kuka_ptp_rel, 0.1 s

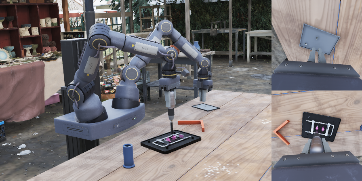R joints -5 39 30 89 -38 72 49, 473 -50 180, 1 0 -100, 0 -100 0, 35. L joints 43 27 -4 93 -12 49 -138, 358 521 55, 0 -7 -100, 99 -15 1, 9. Torso joints 455. Base. Camera 1277 -1398 583, -58 79 -21, 81 58 -6

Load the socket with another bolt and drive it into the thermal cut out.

R: GRIP(0.0)
L: PTP_REL {A1 0.35, A2 0.83, A3 0.08, A4 -0.50, A5 -1.26, A6 -0.79, A7 -2.05}
L: GRIP(9.7)
